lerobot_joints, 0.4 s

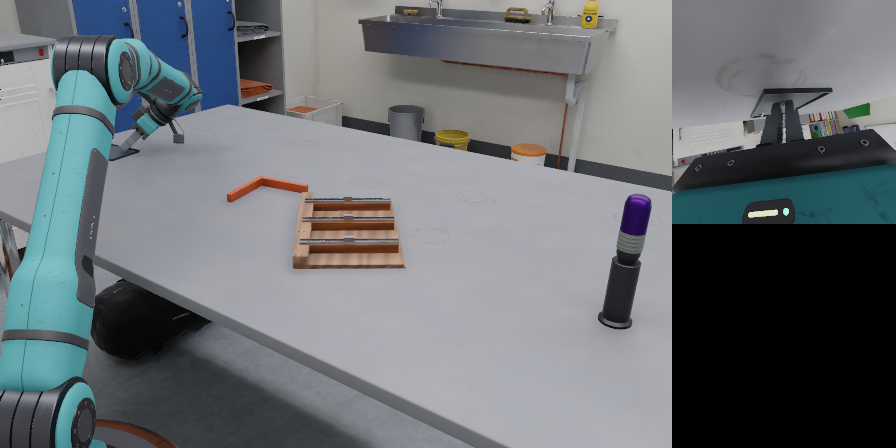R joints -55 37 74 52 77 -107, 458 854 23, -63 43 -65, -57 -82 0, 6. Base. Camera 40 -858 526, 49 77 -41, 84 -54 -1
{"j1.pos": -54.7, "j2.pos": 37.2, "j3.pos": 73.5, "j4.pos": 51.6, "j5.pos": 77.1, "j6.pos": -106.6, "grip.pos": 5, "forward.pos": 0.0, "left.pos": 0.0, "turn_left.pos": 0.0}

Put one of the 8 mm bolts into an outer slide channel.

{"j1.pos": -53.0, "j2.pos": 32.3, "j3.pos": 77.7, "j4.pos": 47.8, "j5.pos": 78.0, "j6.pos": -94.4, "grip.pos": 0, "forward.pos": 0.0, "left.pos": 0.0, "turn_left.pos": 0.0}
